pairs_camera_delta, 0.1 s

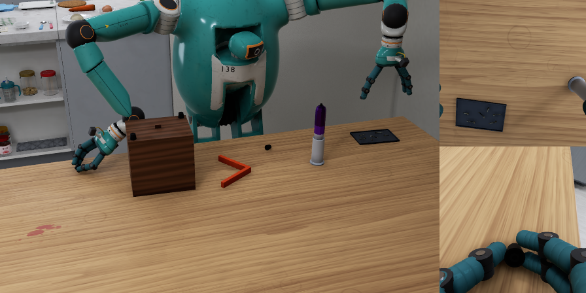R -453 60 1832, -76 65 7, -49 -63 60, 10, tips 0 -14 145, 12 11 145, -12 14 146. L 511 -168 1747, 2 89 45, -96 13 -23, 126, tips 0 75 145, 12 -74 147, -12 -74 147. Base. Camera 1650, -1 -89 -45

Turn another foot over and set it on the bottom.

R: position x=+1 y=+0 z=+1 rotation rx=+0.1 ry=-0.2 rz=+0.3 grip=+2 thumb thumb_x=+0 thumb_y=-2 thumb_z=+0 index index_x=+0 index_y=+1 index_z=+0 middle middle_x=+0 middle_y=+2 middle_z=+0 | L: position x=+0 y=+0 z=+0 rotation rx=-0.2 ry=-0.2 rz=+0.0
